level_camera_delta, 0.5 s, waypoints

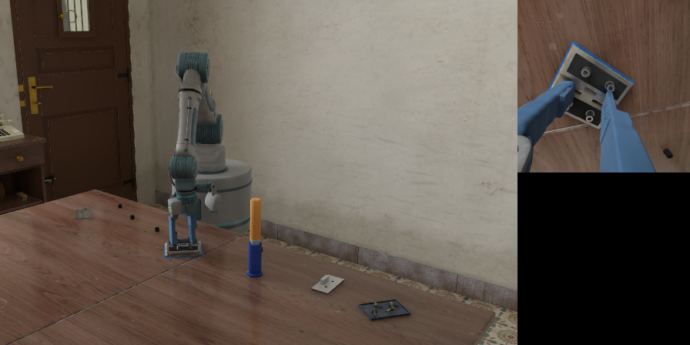R -217 711 1725, 6 100 3, 91 -7 42, 46. Base. Camera 1505, 0 27 96, 100 -1 0

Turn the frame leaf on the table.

R500501502501488500500 B500500500
